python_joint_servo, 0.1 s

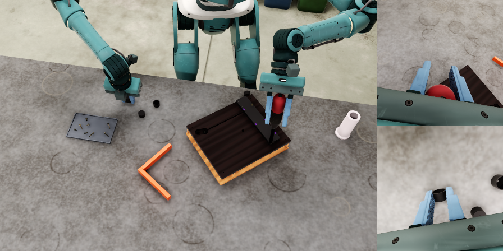R joints 81 76 -97 110 -89 84 -131, 355 -364 777, -18 5 -98, 26 97 0, 21. L joints 89 27 -79 94 -131 70 50, 624 48 989, 74 -19 -64, -32 -94 -9, 33. Torso joints 294. Base. Camera 1154 -239 1830, -54 6 -84, 10 100 0
right.servo_j([1.419, 1.327, -1.686, 1.922, -1.558, 1.458, -2.287])
right.gripper.move(0.021)
left.servo_j([1.553, 0.465, -1.381, 1.640, -2.290, 1.214, 0.867])
left.gripper.move(0.033)
torso.move(0.294)
base.move(0.000, 0.000, 0.000)

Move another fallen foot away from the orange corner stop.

right.servo_j([1.415, 1.331, -1.686, 1.925, -1.559, 1.449, -2.290])
right.gripper.move(0.036)
left.servo_j([1.554, 0.463, -1.384, 1.636, -2.287, 1.218, 0.862])
left.gripper.move(0.010)
